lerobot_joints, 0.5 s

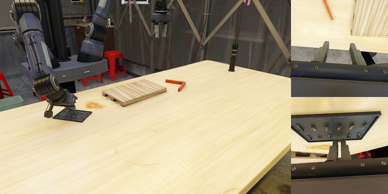R joints -2 65 -22 77 28 73 25, 459 -154 29, -43 50 -75, -76 -65 0, 6. L joints 4 12 -25 87 -13 73 -26, 399 450 302, 0 0 -100, 1 -100 0, 48. Torso joints 516. Base. Camera 1380 -455 477, -72 58 -40, 63 78 0
{"right_j1.pos": -1.5, "right_j2.pos": 64.6, "right_j3.pos": -21.8, "right_j4.pos": 76.9, "right_j5.pos": 27.5, "right_j6.pos": 72.7, "right_j7.pos": 25.2, "right_grip.pos": 6, "left_j1.pos": 4.2, "left_j2.pos": 11.7, "left_j3.pos": -25.3, "left_j4.pos": 86.7, "left_j5.pos": -12.9, "left_j6.pos": 73.1, "left_j7.pos": -25.6, "left_grip.pos": 43, "t1.pos": 515.7, "forward.pos": 0.0, "left.pos": 0.0, "turn_left.pos": 0.0}

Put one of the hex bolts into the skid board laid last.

{"right_j1.pos": -20.3, "right_j2.pos": 57.8, "right_j3.pos": -23.8, "right_j4.pos": 84.9, "right_j5.pos": 16.7, "right_j6.pos": 66.6, "right_j7.pos": 23.2, "right_grip.pos": 0, "left_j1.pos": 4.2, "left_j2.pos": 11.6, "left_j3.pos": -25.3, "left_j4.pos": 86.7, "left_j5.pos": -13.0, "left_j6.pos": 73.2, "left_j7.pos": -25.5, "left_grip.pos": 43, "t1.pos": 515.2, "forward.pos": 0.0, "left.pos": 0.0, "turn_left.pos": 0.0}
